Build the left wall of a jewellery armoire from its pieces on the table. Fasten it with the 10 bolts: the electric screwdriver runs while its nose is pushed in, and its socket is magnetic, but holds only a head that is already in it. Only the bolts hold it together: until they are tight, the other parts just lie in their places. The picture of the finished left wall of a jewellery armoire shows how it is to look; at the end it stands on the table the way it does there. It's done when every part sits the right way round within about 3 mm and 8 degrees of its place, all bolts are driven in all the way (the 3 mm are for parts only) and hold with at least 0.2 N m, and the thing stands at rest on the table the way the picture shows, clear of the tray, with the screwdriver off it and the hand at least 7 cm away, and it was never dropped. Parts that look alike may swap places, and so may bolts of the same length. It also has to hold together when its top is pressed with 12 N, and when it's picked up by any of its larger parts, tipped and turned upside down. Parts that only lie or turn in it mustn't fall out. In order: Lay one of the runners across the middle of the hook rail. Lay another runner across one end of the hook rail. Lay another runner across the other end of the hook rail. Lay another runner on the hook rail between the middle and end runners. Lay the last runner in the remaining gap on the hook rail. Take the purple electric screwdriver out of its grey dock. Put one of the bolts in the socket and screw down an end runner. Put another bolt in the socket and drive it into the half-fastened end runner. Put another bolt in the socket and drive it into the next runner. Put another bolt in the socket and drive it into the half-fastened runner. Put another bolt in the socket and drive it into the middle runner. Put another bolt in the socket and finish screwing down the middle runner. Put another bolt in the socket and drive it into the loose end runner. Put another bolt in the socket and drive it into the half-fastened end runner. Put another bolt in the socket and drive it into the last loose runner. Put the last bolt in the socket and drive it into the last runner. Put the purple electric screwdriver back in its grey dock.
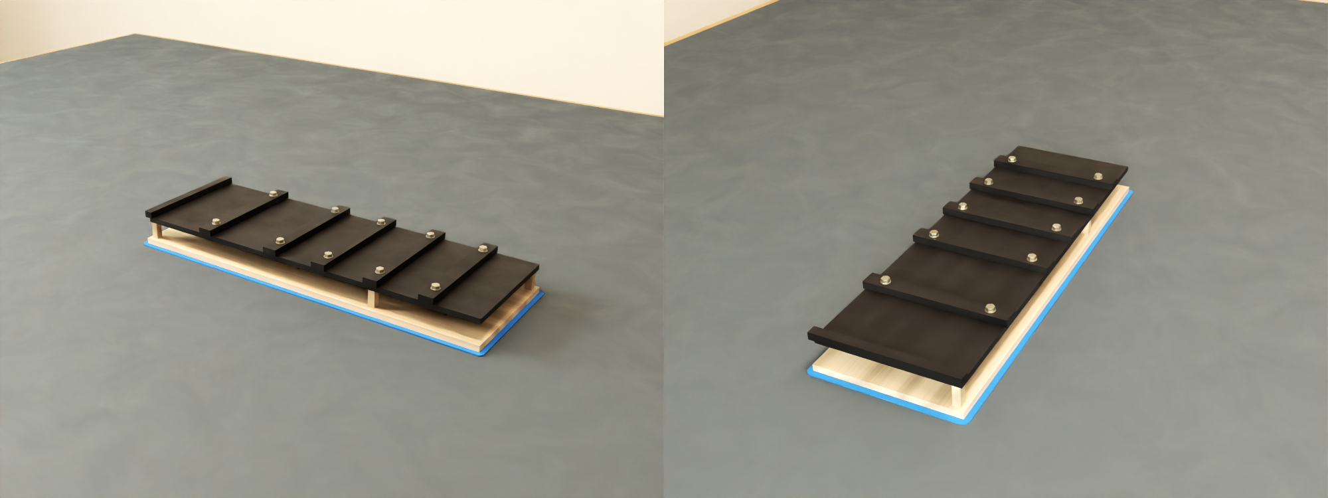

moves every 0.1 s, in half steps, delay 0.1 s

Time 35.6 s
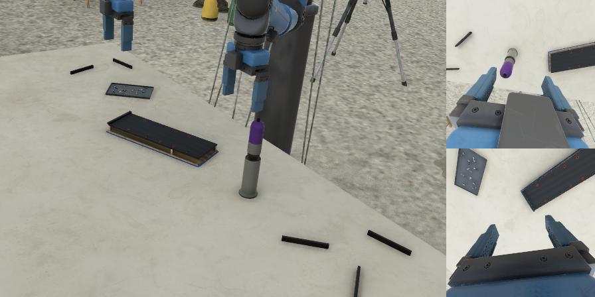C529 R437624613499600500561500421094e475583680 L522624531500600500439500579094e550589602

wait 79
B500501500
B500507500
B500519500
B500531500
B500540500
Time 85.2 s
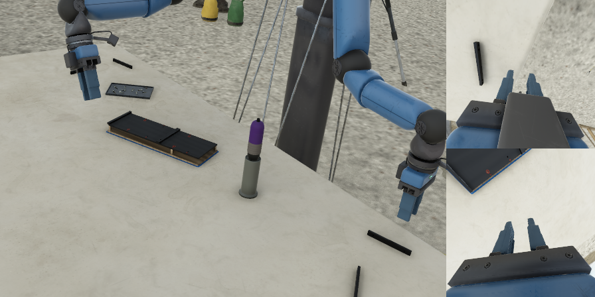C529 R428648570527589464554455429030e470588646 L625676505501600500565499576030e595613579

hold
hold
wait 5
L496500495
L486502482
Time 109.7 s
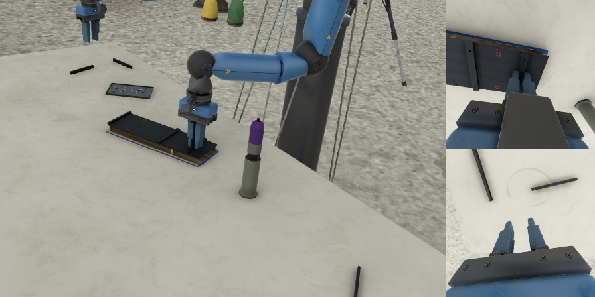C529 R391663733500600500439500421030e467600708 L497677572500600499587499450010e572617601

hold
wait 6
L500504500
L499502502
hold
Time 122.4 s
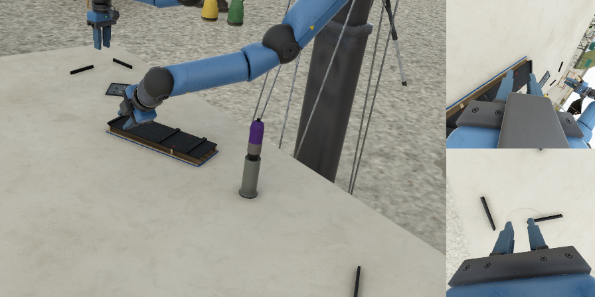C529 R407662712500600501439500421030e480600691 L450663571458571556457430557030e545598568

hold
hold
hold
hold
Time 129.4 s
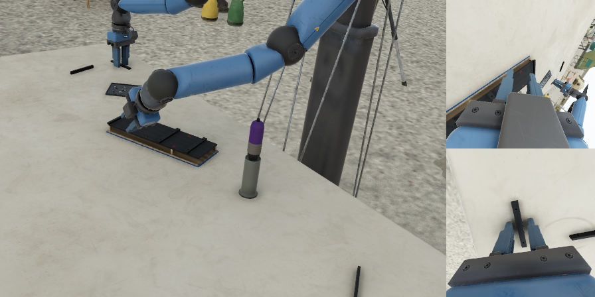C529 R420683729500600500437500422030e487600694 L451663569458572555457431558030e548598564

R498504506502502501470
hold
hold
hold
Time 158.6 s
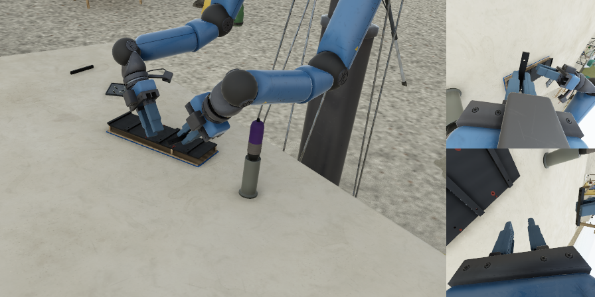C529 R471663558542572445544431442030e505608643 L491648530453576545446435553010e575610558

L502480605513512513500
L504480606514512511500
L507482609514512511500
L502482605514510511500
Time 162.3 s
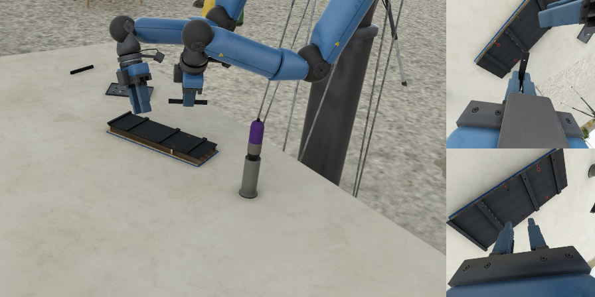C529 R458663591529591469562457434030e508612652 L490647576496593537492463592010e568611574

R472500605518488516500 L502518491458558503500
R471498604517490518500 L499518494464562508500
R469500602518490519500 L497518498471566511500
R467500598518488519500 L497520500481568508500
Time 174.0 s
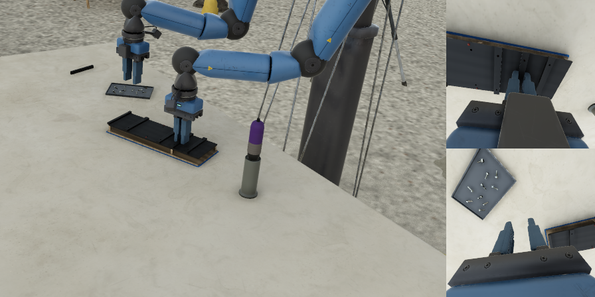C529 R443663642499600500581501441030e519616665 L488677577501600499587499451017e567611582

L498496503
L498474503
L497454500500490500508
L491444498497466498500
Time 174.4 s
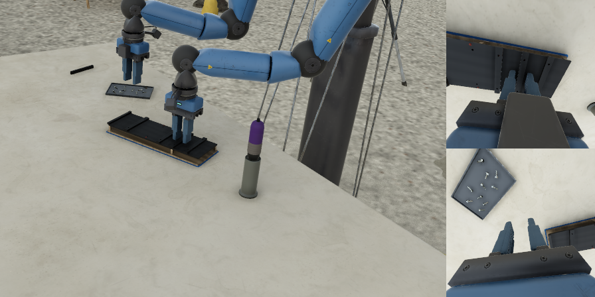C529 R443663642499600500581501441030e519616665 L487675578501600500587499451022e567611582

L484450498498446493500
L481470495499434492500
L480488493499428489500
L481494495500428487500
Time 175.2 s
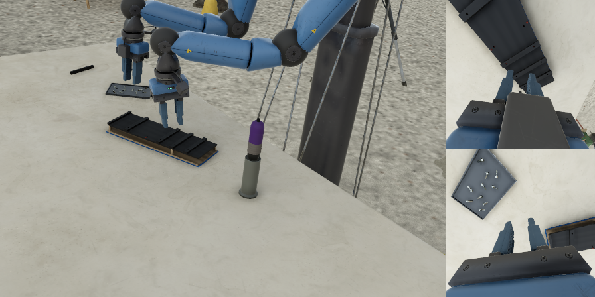C529 R443663642499600500581501441030e519616665 L480664576513599506591485538030e552603580

L479494501512430484500
L478494499515430487500
L477492500519430489500
L478494503521430489500
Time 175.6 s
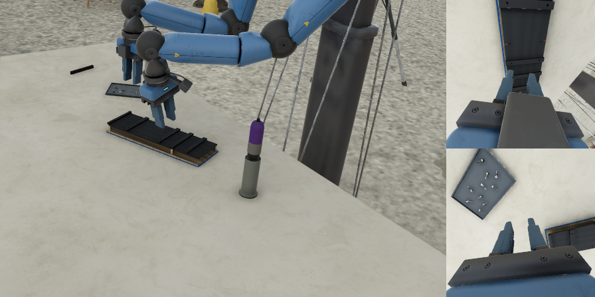C529 R443663642499600500581501441030e519616665 L475663576517596523557472577030e544597575

L474494501523432493500
L473496502524432495500
L472496501527432498500
L470496500527432501500
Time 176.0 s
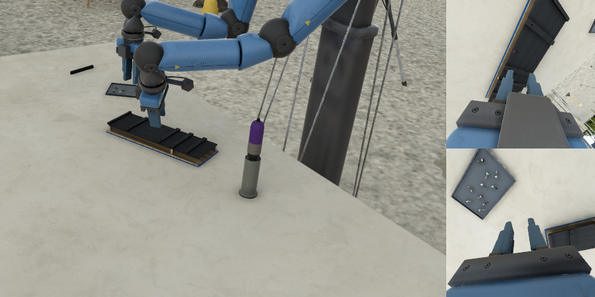C529 R443663642499600500581501441030e519616665 L470662576505589545510455589030e544596569

L470496497526432505500
L468494496526434509500
L472494494523440510500
L478494496516454509500
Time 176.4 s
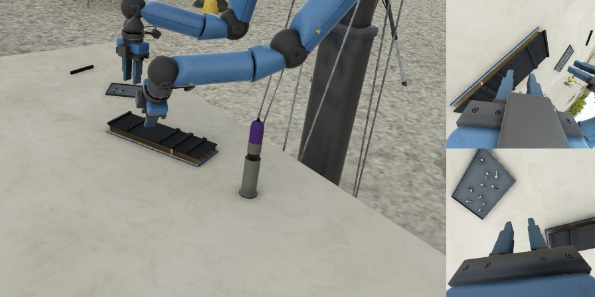C529 R443663642499600500581501441030e519616665 L463661576475578557469438572030e552602567

L487496497510470507500
L493498500505486504500
hold
hold
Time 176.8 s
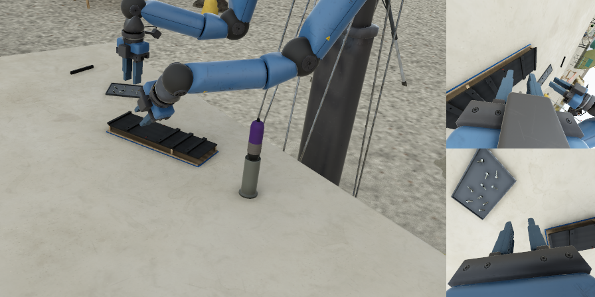C529 R443663642499600500581501441030e519616665 L459660575458572555456431557030e559606569

hold
hold
hold
B500495500
B500485500
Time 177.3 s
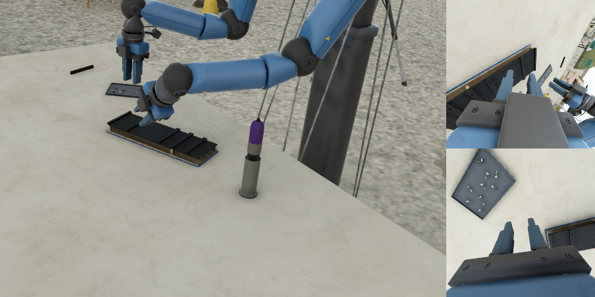C529 R443663642499600500581501441030e519616665 L459660575458572555456431557030e559606569

B500474501
B500466501
B500458500
B500452500
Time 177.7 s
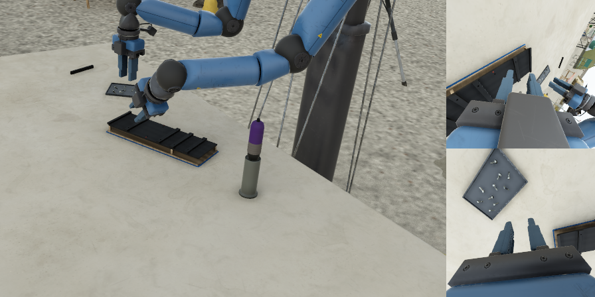C529 R437662649499600501581501441030e513616672 L454660582458572555457430557030e553606577

B500448500
B500446501
B500446501
B500448500
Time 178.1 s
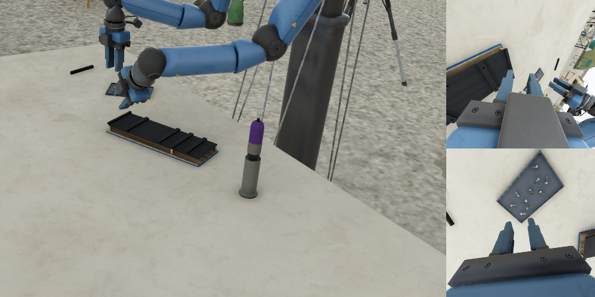C529 R423663667499600500581501441030e499616690 L440660600458572555456431557030e539606595

B500452500
B500457501
B500463501
B500472500
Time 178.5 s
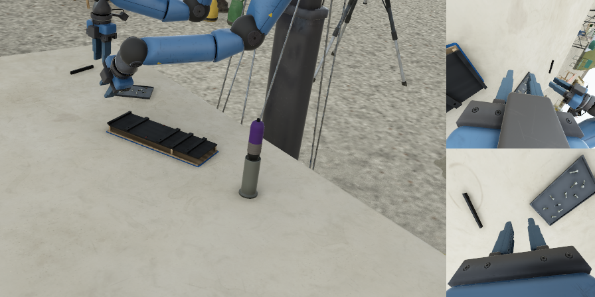C529 R410663685500600500581500441030e486616707 L426660618458572555456431557030e526606611

B500482500
B500492500
hold
hold
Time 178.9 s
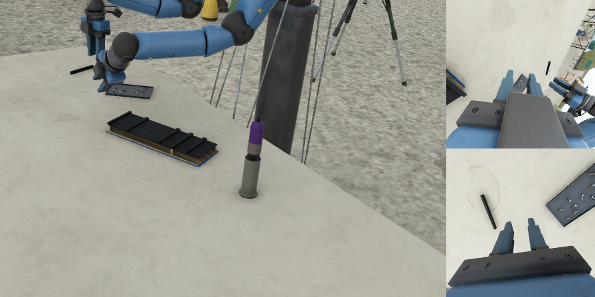C529 R404663692500600500581500441030e480616714 L421660625458572555456431557030e521606618

hold
hold
hold
hold
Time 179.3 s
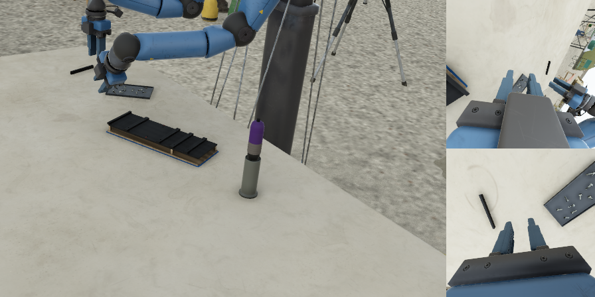C529 R405663691499600501581501442030e481616714 L422660624457572555456430557030e521606618

hold
hold
hold
hold
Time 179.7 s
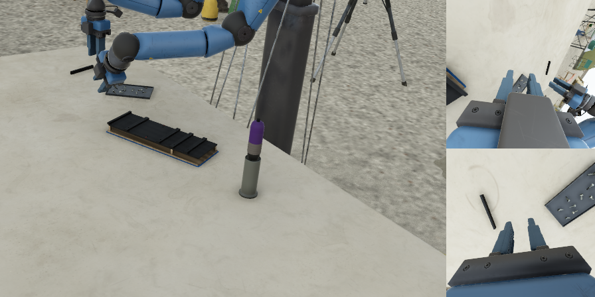C529 R405663691499600500581501441030e481616714 L421660624458572555456431557030e521606618

hold
hold
hold
hold
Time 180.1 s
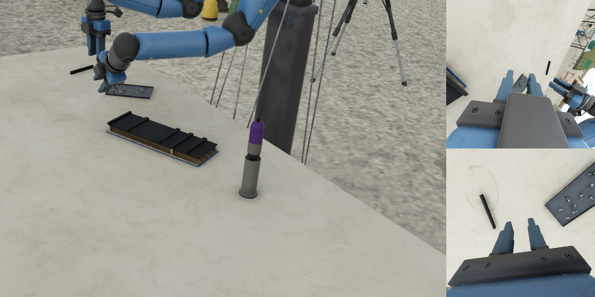C529 R405663691499600500581501441030e481616714 L421660624458572555456431557030e521606618

hold
R500502500
R502512501
R502526501
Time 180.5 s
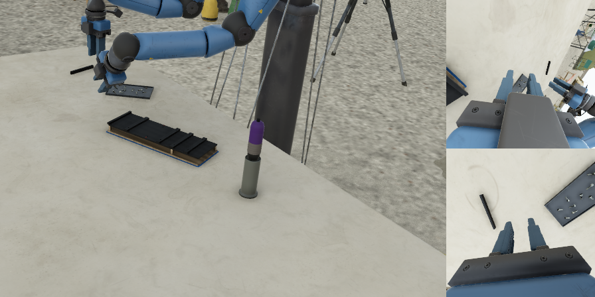C529 R405663691499600500581501441030e481616714 L422660624458572555456431557030e521606618

R506540502
R509548502
R507542501
R506528499
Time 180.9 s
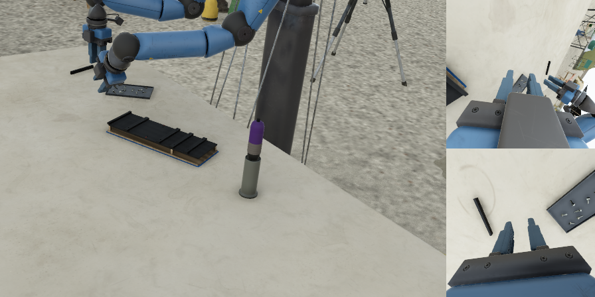C529 R406671691500600500581501442030e482616714 L421660624458572555456431557030e521606618

R504514501
hold
R500500500
hold
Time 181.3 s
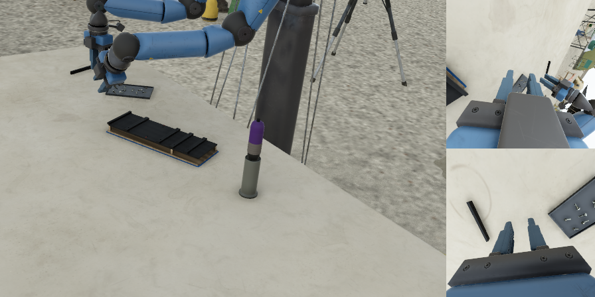C529 R407675691499600500581501442030e483617715 L422660624458572555456431557030e521606618

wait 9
R495500506
R478502521
R458504538
R438504553500502500500
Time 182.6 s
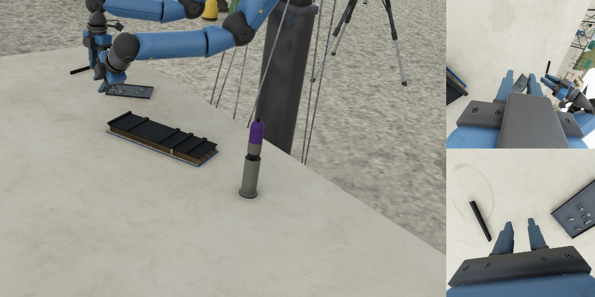C529 R405675693499600500581501442030e482616715 L422660624458572555456431557030e521606618

R429506562
R435506558
R452510546
R473522525
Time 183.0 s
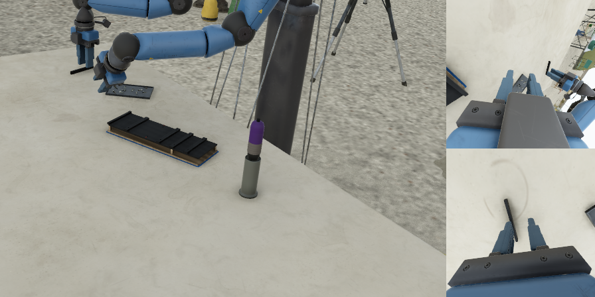C529 R391677705500600500581500441030e470613715 L421660624458572555456431557030e521606618

R487526510
R492516504
R495504504
R495500504
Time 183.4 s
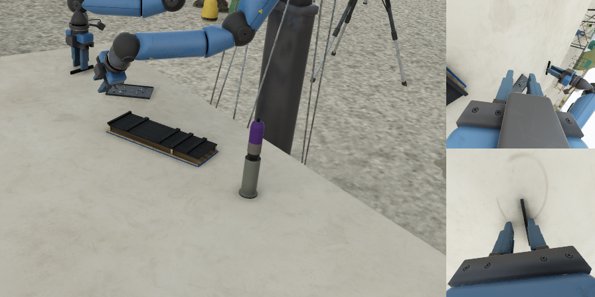C529 R386681709500600500581500441030e465612716 L422660624458572555456431557030e521606618

R494500505
R494500505
R494498505
R494498505
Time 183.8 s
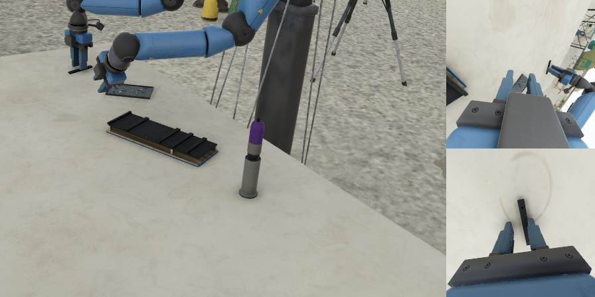C529 R385682710500600500581501441030e464611716 L422660624458572555456431557030e521606618

hold
R504500498
R509500495
R512500491
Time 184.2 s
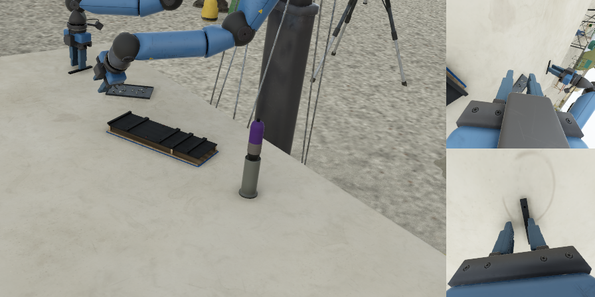C529 R385681711499600500581501441030e463611716 L421660624458572555456431557030e521606618

R510502490
R509506492
R506508495
R502510497
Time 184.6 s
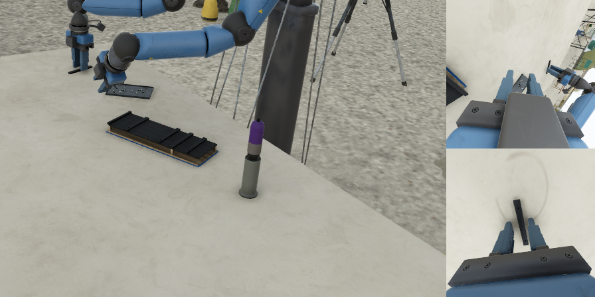C529 R387682709499600501581501441030e465612716 L422660624458572555456431557030e521606618

R501508498
R500504500
hold
hold
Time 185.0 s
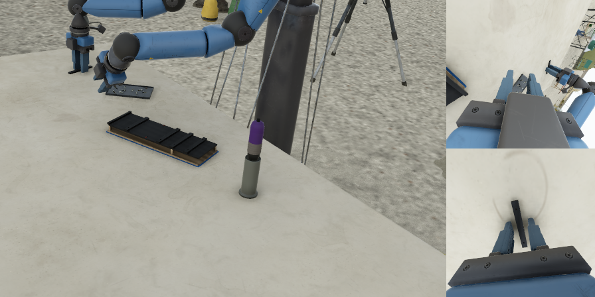C529 R387684708500600500581501441030e465612716 L422660624458572555456431557030e521606618

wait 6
R500502500500500500470 L500500500
L508512493497500498500
L515528484494500495500
L513546483495500496500
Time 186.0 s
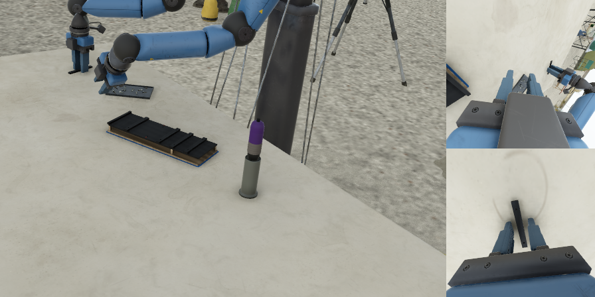C529 R387684708500600500581500441030e465612716 L423662623458573554455432558030e521606618

L505556486497500498500
L493542502500500500500
R499502502 L483516519506500505500
L485502519
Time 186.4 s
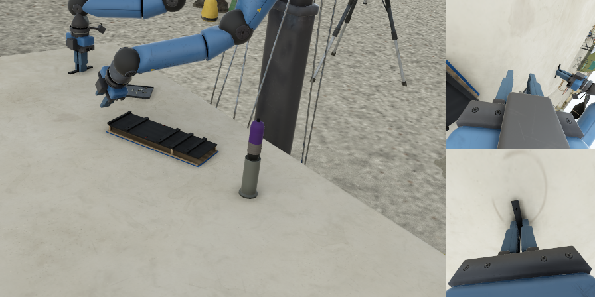C529 R387684708500600500581501441010e465612716 L423671622459574554455433559030e519605617

R499500502
R499484502 L499498502
R501460498
R515438484496502495500
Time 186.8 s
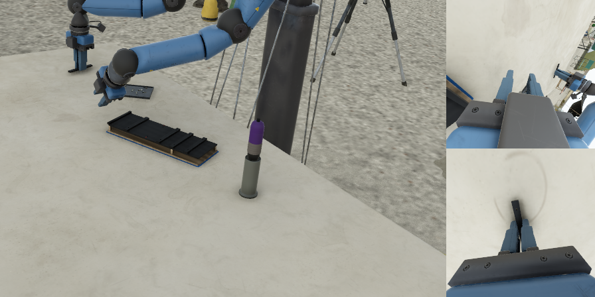C529 R387681708500600500581501441010e466612716 L421672624458572555456431558030e518604617

R531426466491504488500
R547436446486506482500
R558456428481508475500
R564470418479510471500
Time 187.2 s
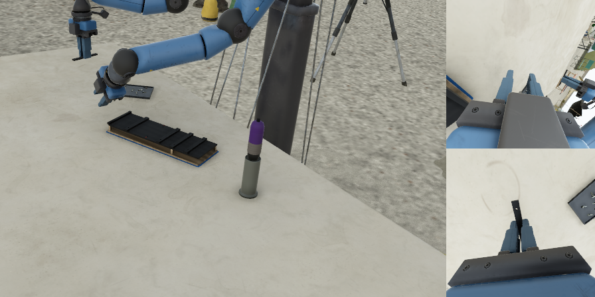C529 R395667699509599493578489438010e468613715 L422672624458572555456431558030e518604617

R568476416478510473500
R570478413475510473500
R570480410475512473500
R568482409475512473500
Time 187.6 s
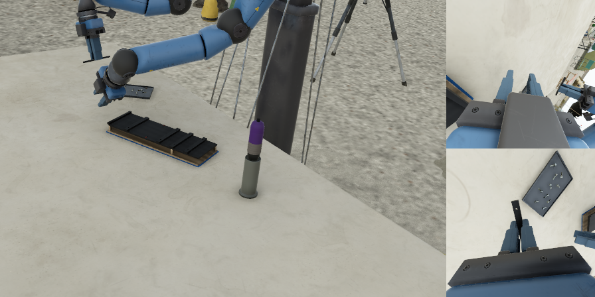C529 R409662681526593475568464437010e471614713 L421672624458572555456431558030e518604617

R568482406474510475500
R568476409474510475500
R567470413474510475500
R567466413473510476500
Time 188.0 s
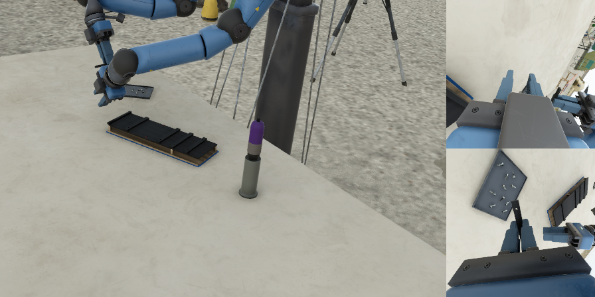C529 R424658661540581457555441440010e475615712 L422672624458572555456431558030e518604617

R567466410473512476500
R566470415473510476500
R560474423472508478500
R549480437475506480500
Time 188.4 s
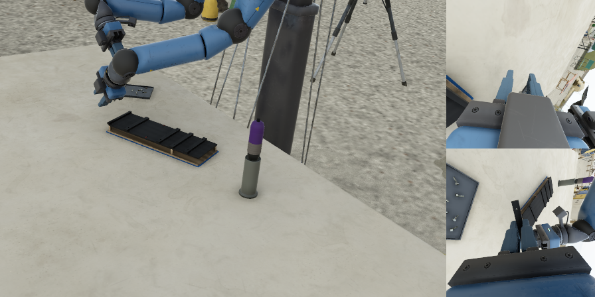C529 R438651642548563440540423451010e481616712 L422672624458572555456431558030e518604617

R535488451479504484500
R519494472487502490500
hold
hold
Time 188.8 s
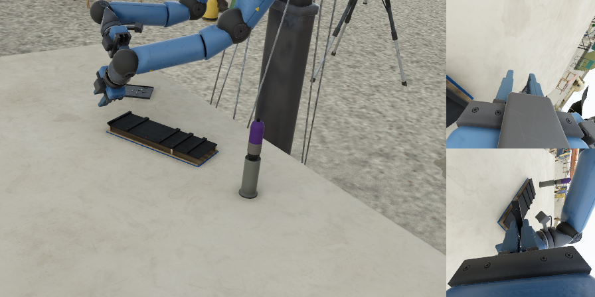C529 R444649634552551431531414460010e484616712 L422672624458572555456431558030e518604617

hold
hold
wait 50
L510498490496500499500
L525498471489500494500
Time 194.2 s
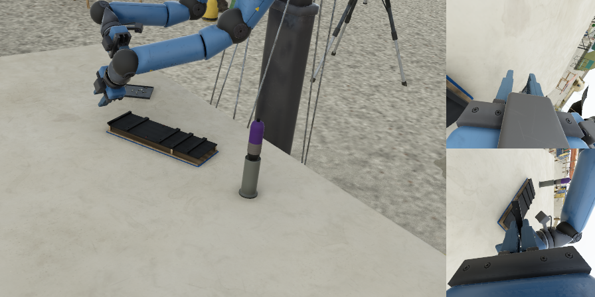C529 R444649634552551431531414460010e484616712 L422672624458572555456431558030e518604617

L544488453483500489540
L561468441476498489540
R502502497506496505500 L571450441470498490540
R506506492517488513500 L573438448469500491539
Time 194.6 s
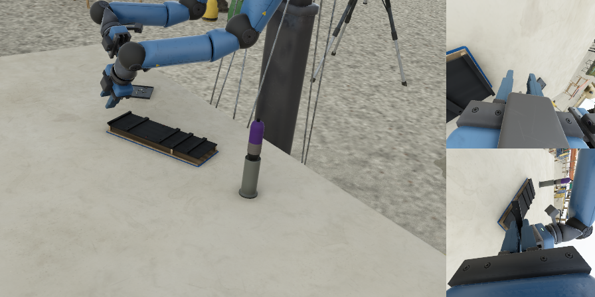C529 R444649634552550431531414460010e484616712 L430668614462581545452442565036e526608618

R510512487527480524500 L570432453469500494500
R509518485537474537500 L568428454469500494500
R509522482541468545500 L568426451469500494500
R510520477539462548500 L570426445468502496500
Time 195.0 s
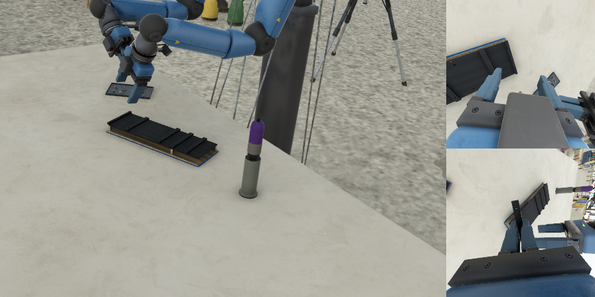C529 R446652631550571451551430450010e481616707 L446653603466591524449461576075e537613622

R511518476533456546500 L573430445468502496500
R513516477526452545500 L576434448470504497500
R512514474520446543500 L582444447472504496500
R510510470514442541500 L587458443472504496500
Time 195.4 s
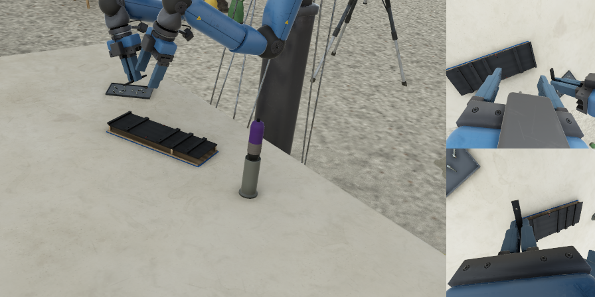C529 R448656626530594485585466459010e480613697 L462638592469595502449481584075e545615624

R512510469509438535500 L591472441475502496500
R513512467502434527500 L595484439478502498500
R513514467497430520500 L597494441481502498500
R514512468496430515500 L597504441486502499500
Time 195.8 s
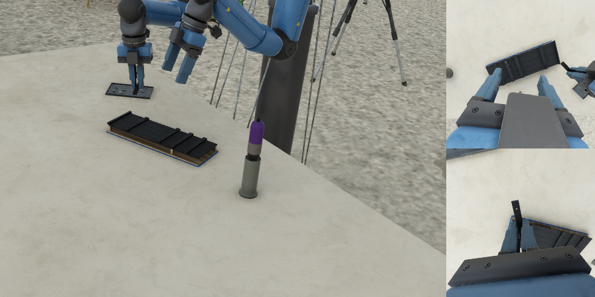C529 R451659619507600501600493503010e482612689 L482631579470594486450497587075e555617627

R516510469498430509500 L594516444488502499500
R516510469498428503500 L592528447491500498500
R516510469497428500500 L588538449
R515508471500428500500 L585548452496498499500
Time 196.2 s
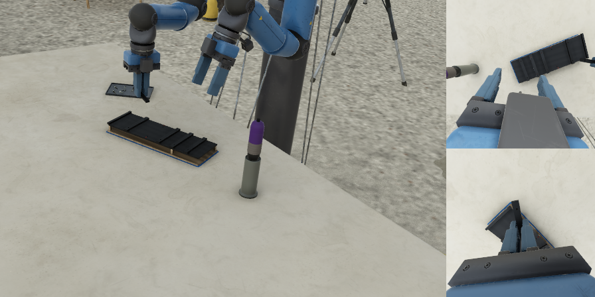C529 R454661612499600500584500554010e484610686 L502634567470593478451505587075e564618634

R514506473500426500500 L587552453
R512506471500426500500 L589550450496500499500
R514506473500428500500 L589546450496500499500
R516508472500428500500 L590548453496498499500
